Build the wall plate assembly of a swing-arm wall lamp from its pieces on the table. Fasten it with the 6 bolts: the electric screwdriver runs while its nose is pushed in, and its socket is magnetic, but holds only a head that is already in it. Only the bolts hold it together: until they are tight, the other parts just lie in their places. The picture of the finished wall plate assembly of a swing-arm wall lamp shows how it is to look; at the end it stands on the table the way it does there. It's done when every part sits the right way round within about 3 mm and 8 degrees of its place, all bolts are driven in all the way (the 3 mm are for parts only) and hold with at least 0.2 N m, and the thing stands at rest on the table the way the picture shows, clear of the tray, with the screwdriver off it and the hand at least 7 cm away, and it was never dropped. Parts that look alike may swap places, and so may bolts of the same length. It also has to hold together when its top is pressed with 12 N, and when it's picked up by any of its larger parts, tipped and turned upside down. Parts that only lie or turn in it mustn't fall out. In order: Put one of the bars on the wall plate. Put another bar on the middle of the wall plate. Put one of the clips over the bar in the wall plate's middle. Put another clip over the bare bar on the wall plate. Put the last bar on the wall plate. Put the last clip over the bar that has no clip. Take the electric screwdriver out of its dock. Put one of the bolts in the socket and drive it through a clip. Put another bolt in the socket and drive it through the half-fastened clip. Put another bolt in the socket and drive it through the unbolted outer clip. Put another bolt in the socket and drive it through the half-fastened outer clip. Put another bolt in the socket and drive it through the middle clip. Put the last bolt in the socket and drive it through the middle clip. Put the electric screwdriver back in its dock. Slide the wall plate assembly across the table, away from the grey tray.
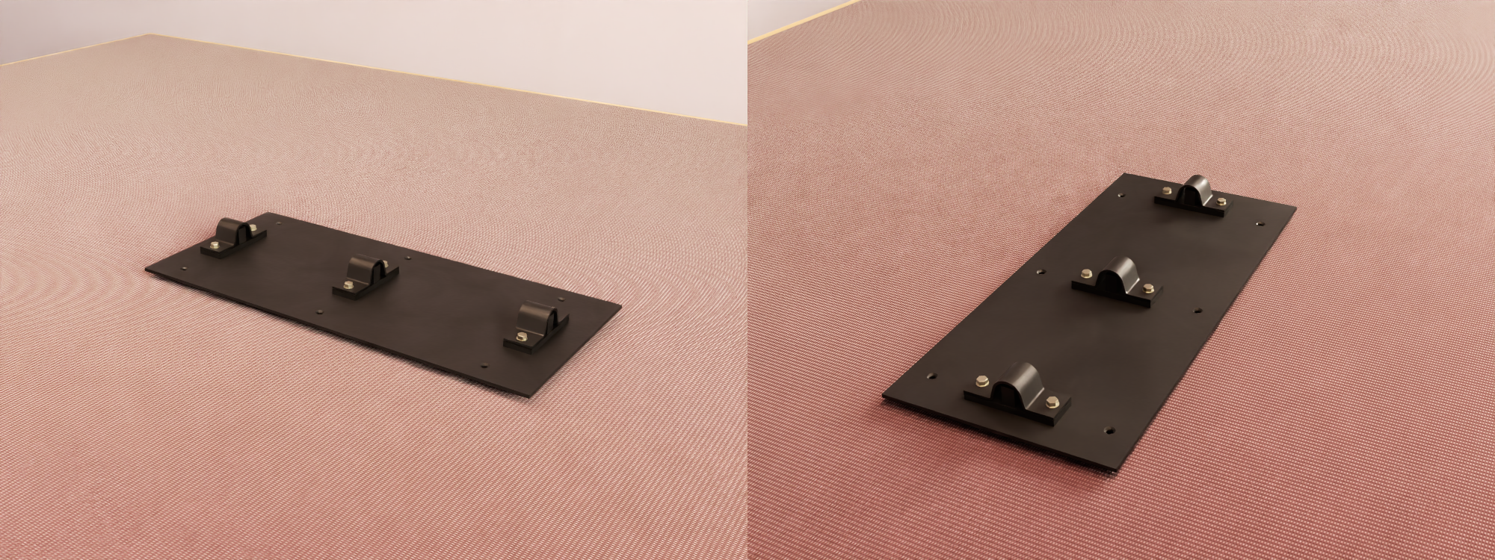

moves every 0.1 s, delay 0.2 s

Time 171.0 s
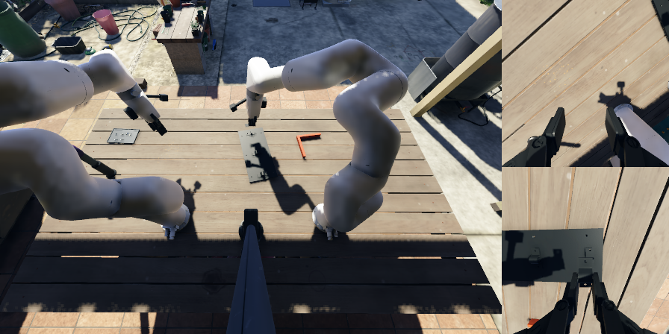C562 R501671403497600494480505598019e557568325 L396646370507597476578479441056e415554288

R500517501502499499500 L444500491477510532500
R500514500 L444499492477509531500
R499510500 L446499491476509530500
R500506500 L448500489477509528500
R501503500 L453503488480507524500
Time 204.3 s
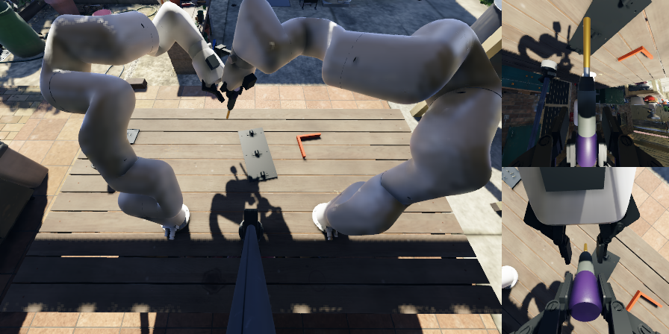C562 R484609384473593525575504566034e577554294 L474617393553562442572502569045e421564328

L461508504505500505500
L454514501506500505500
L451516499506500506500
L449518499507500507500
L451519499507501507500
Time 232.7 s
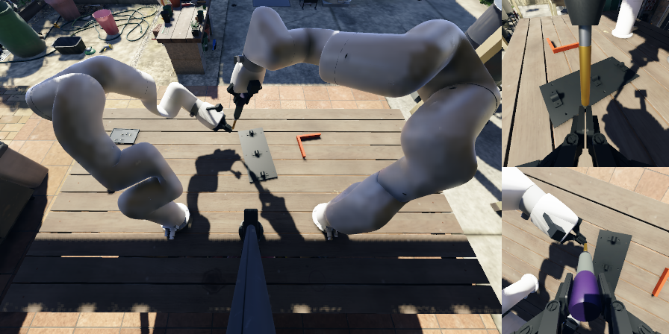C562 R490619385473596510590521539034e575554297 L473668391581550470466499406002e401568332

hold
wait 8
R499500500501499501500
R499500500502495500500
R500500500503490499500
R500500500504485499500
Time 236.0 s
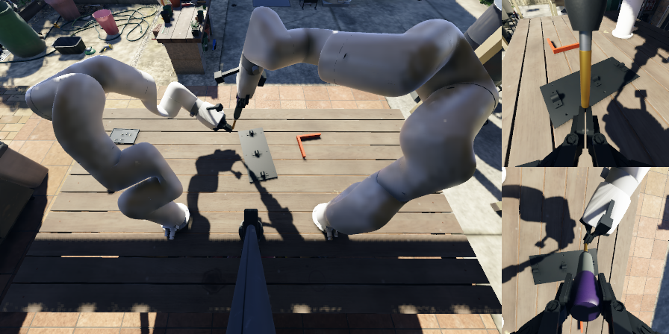C562 R490619385473596509482486597034e575554297 L474668391582550470466499406002e401568331

hold
hold
hold
hold
hold
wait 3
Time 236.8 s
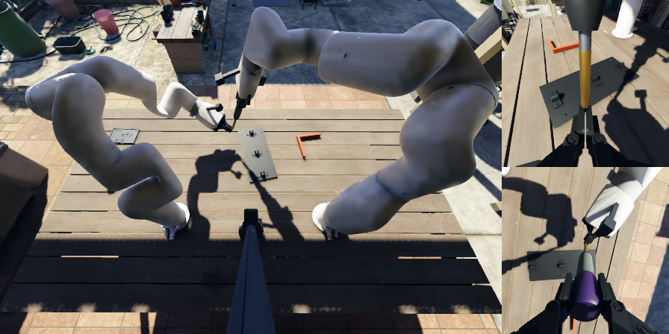C562 R490619385473596508480486597034e575554298 L474668391581550470466499406002e401568331

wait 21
L500500500501500500514
L500500500501500500504
hold
hold
hold
L500500500
hold
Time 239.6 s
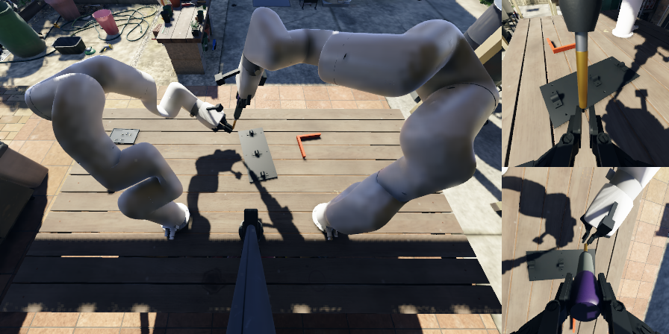C562 R490620385473596509481486597034e575554298 L474668391581550470466500406010e401568331

hold
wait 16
R500498500 L498500500
R501497499 L495501502
R501496499 L489502504
R502495498 L482503506
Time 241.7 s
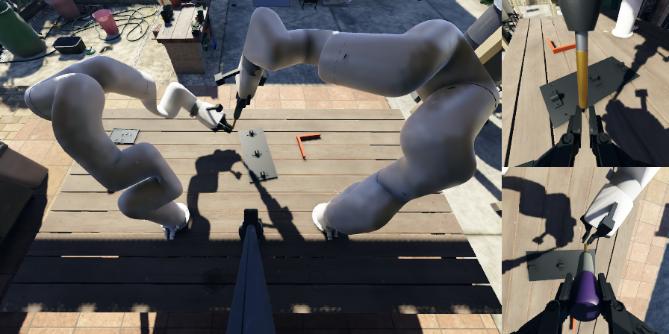C562 R490619385473596509481485597034e575554297 L473669391581550470466500406010e401568331

R504495496500500499500 L472504509499500502500
R507495492500500498500 L464504509499500504500
R510499486499500497500 L458504508500499506500
R512502481499500497500 L454503506499498508500
R515505475498500496500e515499486 L451502504499497510500
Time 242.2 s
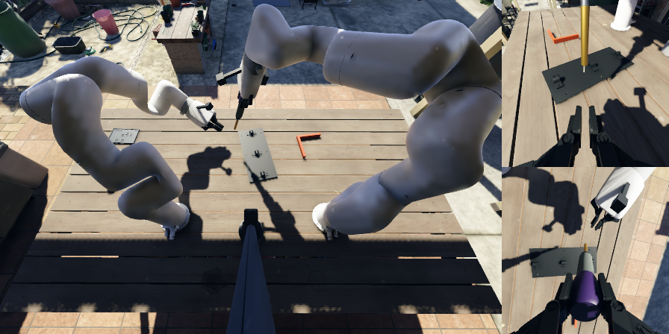C562 R493618381476597509480486597034e577554294 L456671395579554471467498406010e397569331

R518508471498500495500 L448503502500497512500
R518508472498500495500 L447504502500496513500
R518509472498500495500 L449504503499496512500
R519509471498500494500 L446503504499496513500
R519509472498500494500 L447502504500497513500
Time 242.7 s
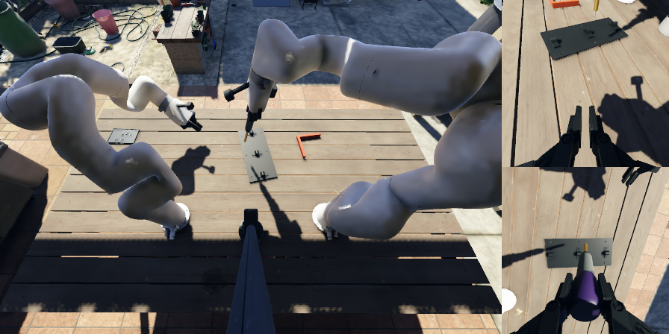C562 R502622366484599505479491597034e586554285 L428672397567570476475491404010e396566326

R519508471497500495500 L449502504500496512500
R518507471497500495500 L448503503500495512500
R518507471498500494500 L446502502501495513500
R517508473498500495500 L445500503501496513500
R514510478498500496500 L448502502501496512500
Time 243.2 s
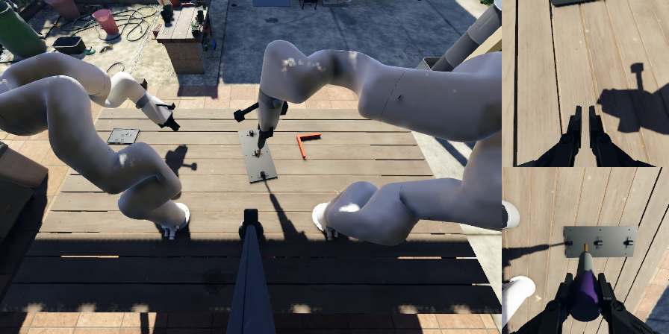C562 R513627350495600502479497598034e594556276 L398674398551584481486486402010e395565324

R511511483499500497500 L449503501501495512500
R507512489499500497500 L447503502501494512500
R503511495 L449503503502495512500
R501512497 L449504502502495512500
R500511499 L449502503502494512500
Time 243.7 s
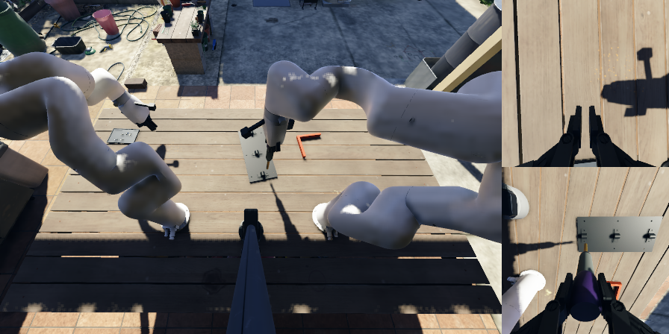C562 R518634342500600499479501598034e597557272 L369675400533594487499487401010e392566324

R500509500 L447504503502494512500
R500506500 L446504502503494512500
L446503502503494512500
L449503502503495511500
L455505502503495510500
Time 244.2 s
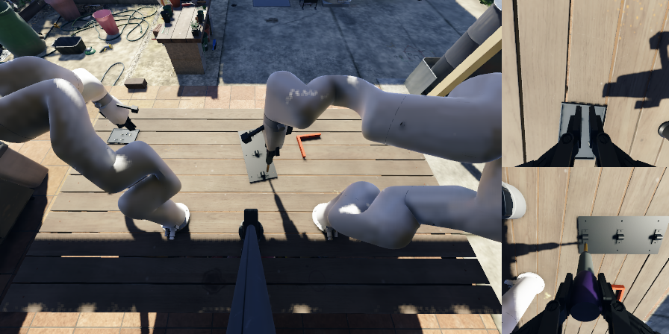C562 R518638342500600499479501598034e597557273 L339677401513599494513492401010e387570326

L460507501503495509500
L468512501503497507500
L480515500502498505500
L490516500501499503500
L497512501
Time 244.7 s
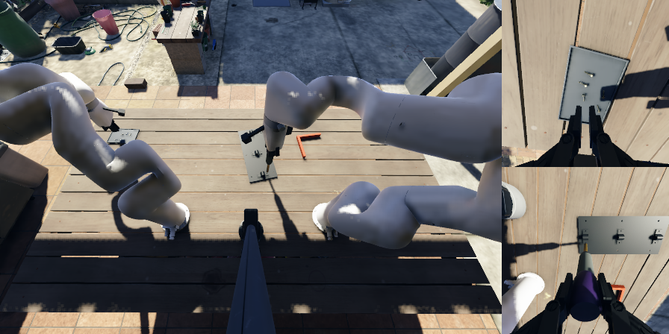C562 R518638342500600499479501598034e597557272 L319683401498600499521499402010e382574329

L500508501
L500504500
L500501500
hold
hold
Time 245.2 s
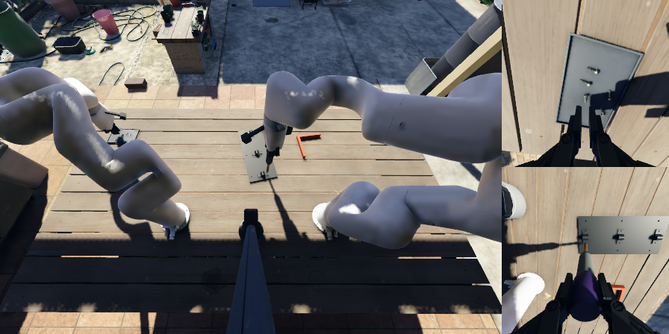C562 R518638342500600499479501598034e597557272 L319686402498600499520500402010e381576330

hold
hold
hold
hold
hold
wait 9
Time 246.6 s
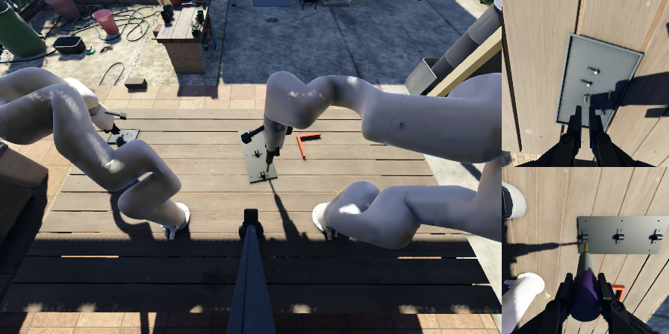C562 R518638342500600499479501598034e597557272 L319686402498600499520500402010e381576330

hold
hold
hold
hold
hold
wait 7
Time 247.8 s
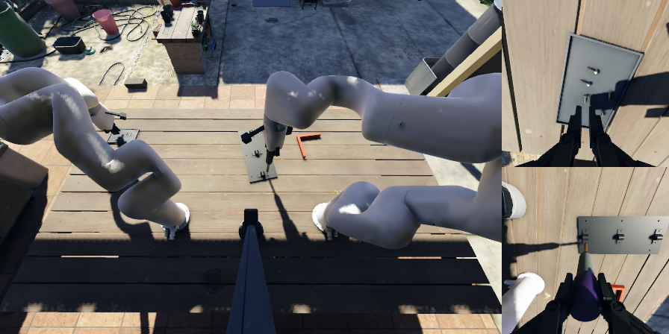C562 R518638342500600499479501598034e597557272 L319686402498600499520500402010e381576330

hold
hold
hold
hold
hold
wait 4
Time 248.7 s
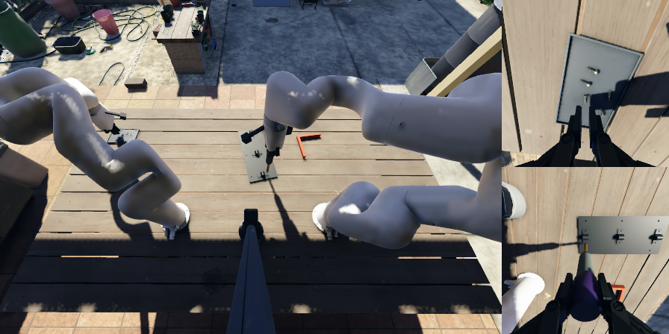C562 R518638342500600499479501598034e597557272 L319686402498600499520500402010e381576330

hold
hold
hold
hold
hold
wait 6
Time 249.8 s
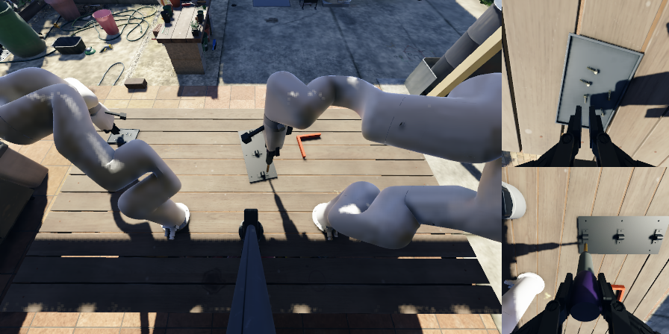C562 R518638342500600499479501598034e597557272 L319686402498600499520500402010e381576330

hold
hold
hold
hold
hold
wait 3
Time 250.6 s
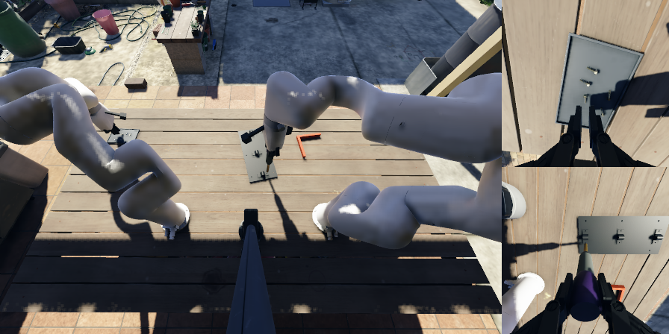C562 R518638342500600499479501598034e597557272 L319686402498600499520500402010e381576330

hold
hold
hold
hold
hold
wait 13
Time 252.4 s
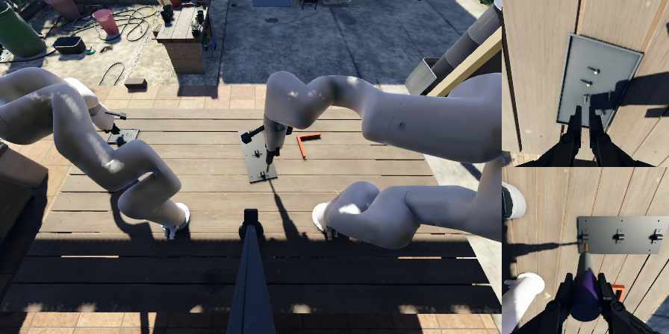C562 R518638342500600499479501598034e597557272 L319686402498600499520500402010e381576330

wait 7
R500500500
hold
R500501499
R499502499
R499502499
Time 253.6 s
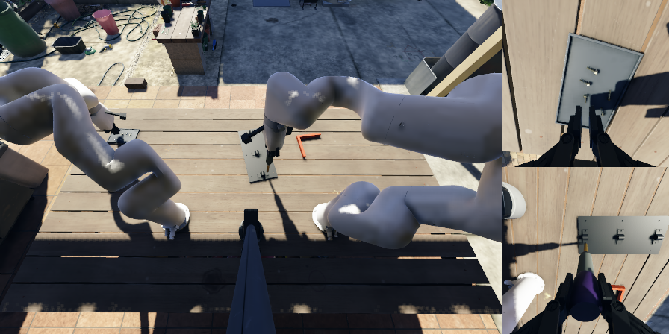C562 R518639342500600499479501598034e597557273 L319686402498600499520500402010e381576330

R499502500
R500503500
R500503500
R500502500
R499501500
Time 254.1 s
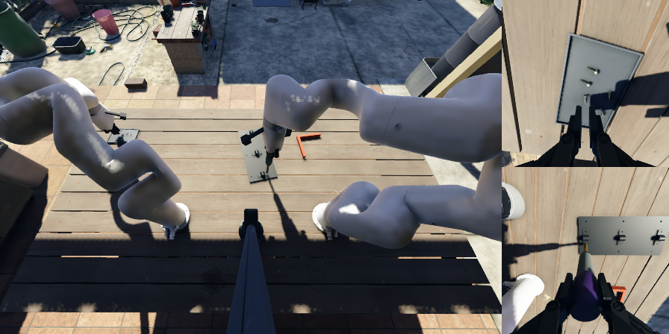C562 R517641342500600499479501598034e596557273 L319686402498600499520500402010e381576330

R500501500
R500500500
hold
hold
hold
hold
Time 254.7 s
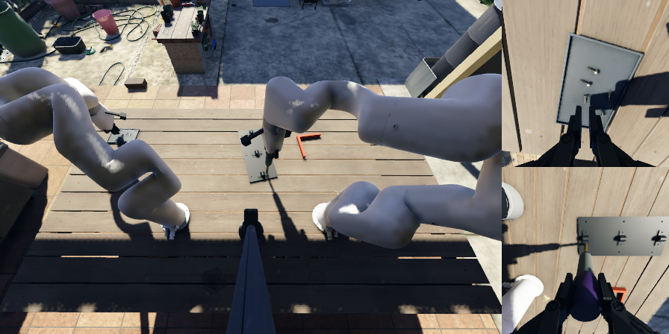C562 R517641342500600499479501598034e596557273 L319686402498600499520500402010e381576330

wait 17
R500500500 L500501500
L500502500
R501501500 L499505499
R500501500 L499508499
R500502500 L500509499
R500504499 L500508500
R501506499 L500505501
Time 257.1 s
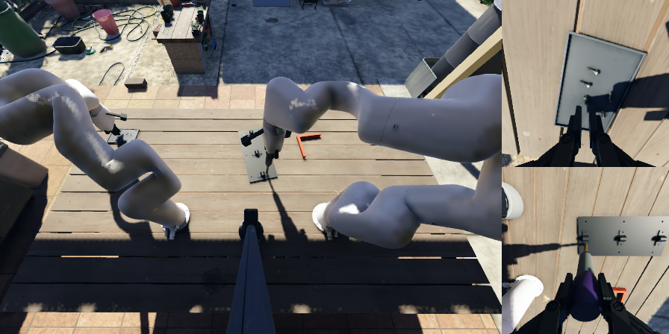C562 R517642342500600499479501598034e596557273 L319688401498600499520500402010e380577330

R502508499 L500504500
R502508499 L500502500
R501507499 L500502500
R501507499 L500502500
hold
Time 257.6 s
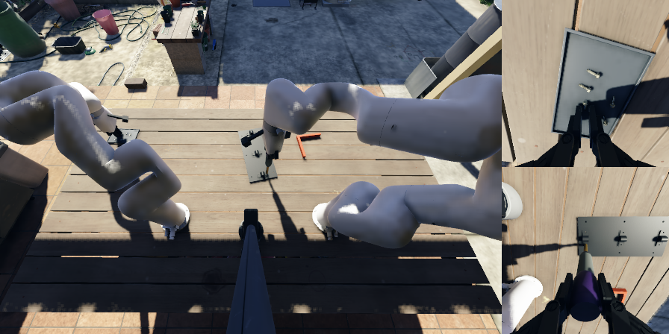C562 R518643342500600499479501598034e596557273 L319691401498600499520500402010e380578331

L500501500
L500501500500500500495
R502508499 L500501500500500500495
L500502500500500500495
L500502500500500500495
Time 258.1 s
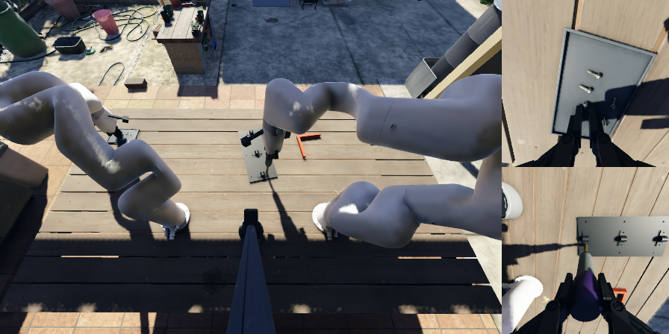C562 R517643342500600499479501598034e596557273 L319691402498600499520500402003e380578331

hold
hold
hold
hold
hold
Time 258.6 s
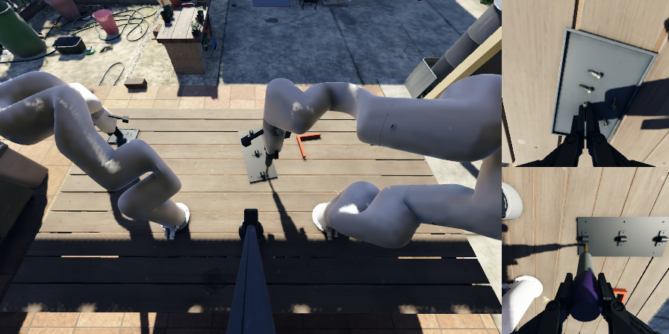C562 R517643342500600499479501598034e596557273 L319691402498600500520500402002e380578331

hold
hold
hold
hold
R502509499
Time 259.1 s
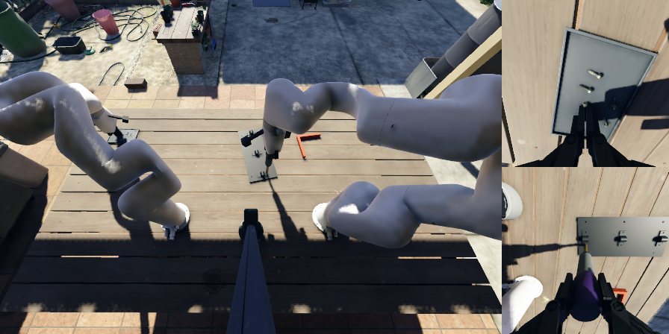C562 R517643342500600499479501598034e596557273 L319691402498600500520500402002e380578331

hold
R502509498
R502509498
hold
hold
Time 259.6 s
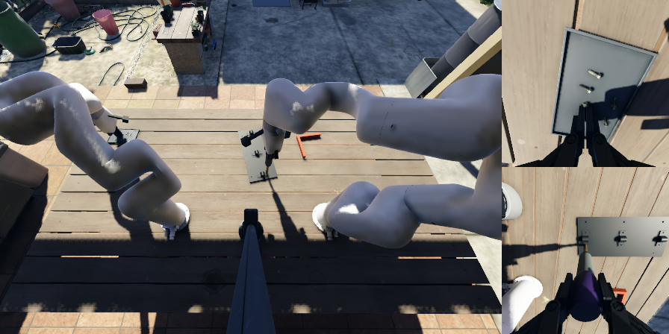C562 R517643342500600499479501598034e596557273 L319691402498600500520500402002e380578331

R502510499
R502510498
hold
hold
R502511498
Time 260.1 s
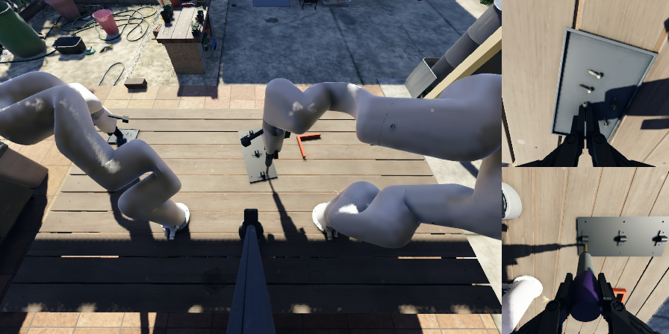C562 R517643342500600499479501598034e596557273 L319691402498600500520500402002e380578331

hold
R503511498
hold
hold
hold
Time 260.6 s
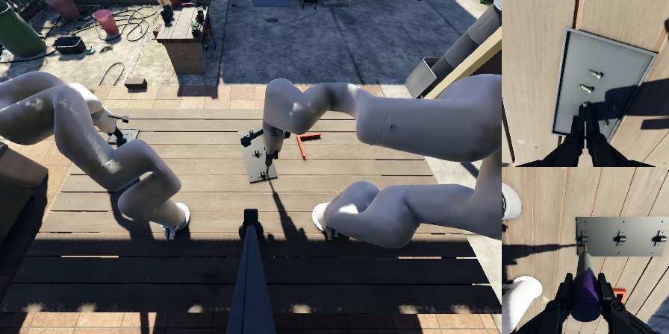C562 R517643342500600500479500598034e596557273 L319691402498600500520500402002e380578331

R503512498
hold
R503512497
hold
R503511497
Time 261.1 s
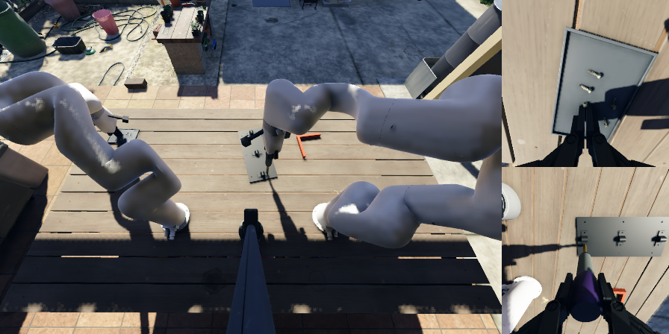C562 R517643342499600500479500598034e596557273 L319691402498600500520500402002e380578331

hold
hold
hold
hold
hold
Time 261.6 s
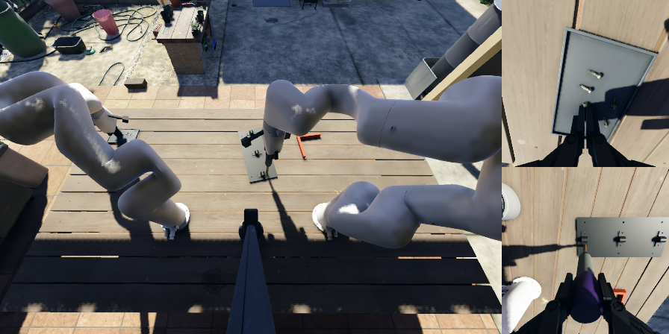C562 R517644342499600500479500598034e596557273 L319691402498600500520500402002e380578331

R502510497
hold
R502510498
R503510498
hold
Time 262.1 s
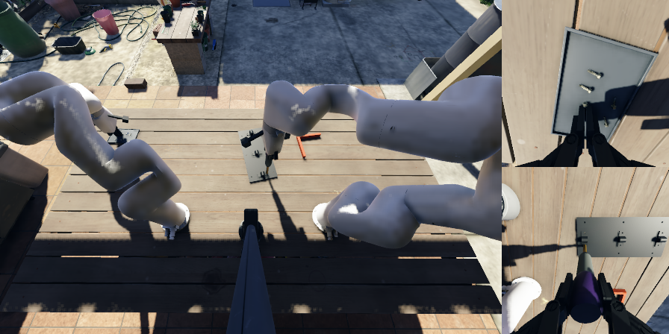C562 R517644342499600500479499598034e596557273 L319691402498600500520500402002e380578331

hold
hold
hold
hold
hold
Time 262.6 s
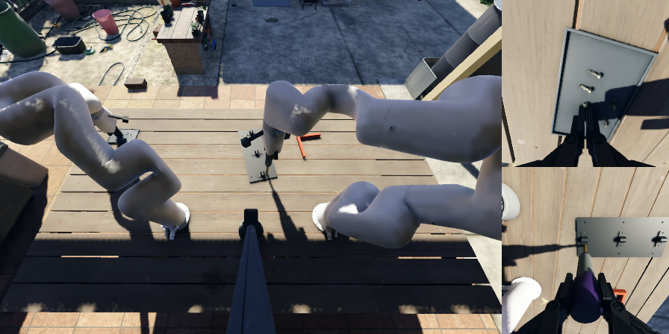C562 R517644342499600500479500598034e596557273 L319691402498600500520500402002e380578331

hold
hold
hold
hold
hold
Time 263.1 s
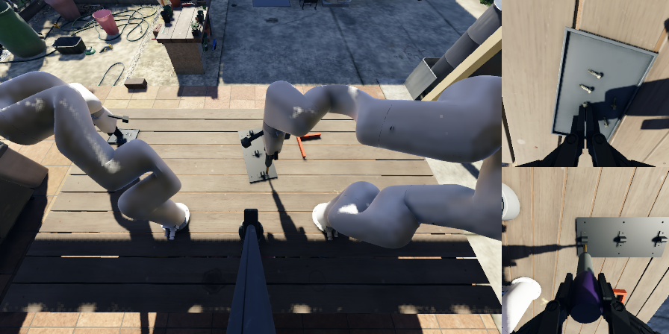C562 R517644342499600500479500598034e596557273 L319691402498600500520500402002e380578331

hold
hold
hold
hold
hold
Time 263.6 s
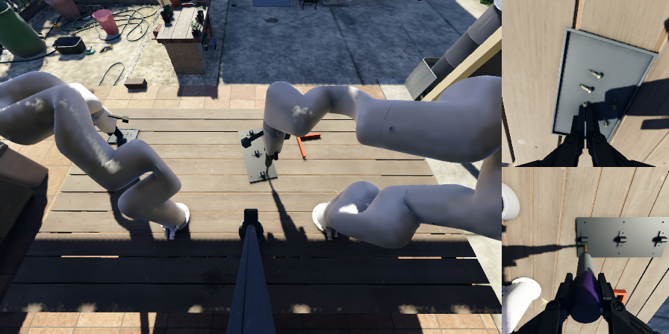C562 R517644342499600500479500598034e596557273 L319691402498600500520500402002e380578331

hold
R502508498
hold
hold
R503508498
